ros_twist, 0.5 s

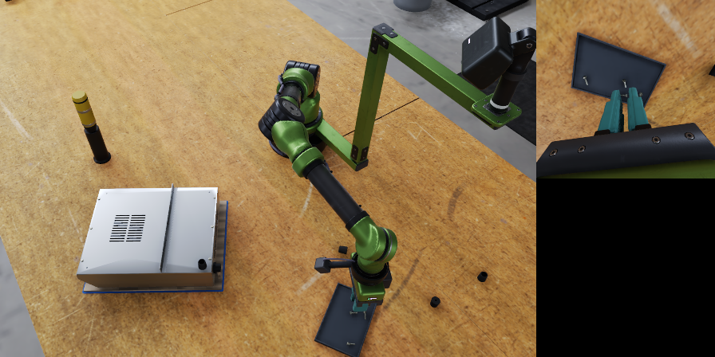R 216 511 57, 0 0 -100, -49 -87 0, 13. Camera 634 804 997, -36 -55 -75, -83 56 -1

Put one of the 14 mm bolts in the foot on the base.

twist: {linear: {x: 0.041, y: -0.022, z: -0.064}, angular: {x: 0.00, y: 0.00, z: 0.03}}
gripper: {position: 0.013}
